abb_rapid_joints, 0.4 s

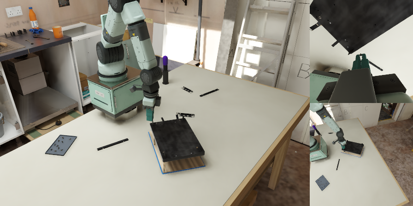R joints 20 33 9 131 -15 23 -26, 330 -102 146, -9 0 -100, 48 -88 -4, 6. Camera 1074 -875 838, -59 64 -50, 75 66 -3
MoveAbsJ [19.7,32.9,9.1,130.6,-14.9,22.7,-25.9], vmax, fine, tool0;
g_MoveTo 6.1;

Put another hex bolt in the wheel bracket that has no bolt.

MoveAbsJ [10.3,32.7,11.7,129.2,-12.2,15.4,-19.4], vmax, fine, tool0;
g_MoveTo 0.2;
